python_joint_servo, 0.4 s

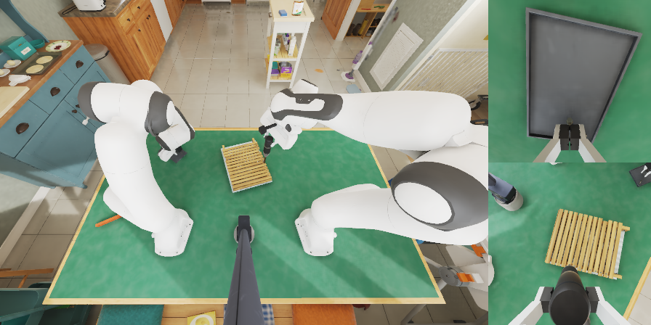R joints 16 -21 10 149 37 59 -116, 382 -121 1044, -23 41 -89, 87 50 1, 36. L joints 26 25 -27 145 43 16 -157, 484 430 789, 0 0 -100, 90 -44 0, 2. Head 0 60. Camera -93 0 1656, 50 0 -87, 0 -100 0
right.servo_j([0.286, -0.365, 0.172, 2.601, 0.642, 1.038, -2.024])
right.gripper.move(0.036)
left.servo_j([0.454, 0.441, -0.473, 2.537, 0.759, 0.283, -2.740])
left.gripper.move(0.002)
head.move(-0.001, 1.048)

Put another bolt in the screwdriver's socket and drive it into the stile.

right.servo_j([0.286, -0.357, 0.170, 2.609, 0.645, 1.026, -2.035])
right.gripper.move(0.026)
left.gripper.move(0.000)
head.move(-0.002, 1.049)
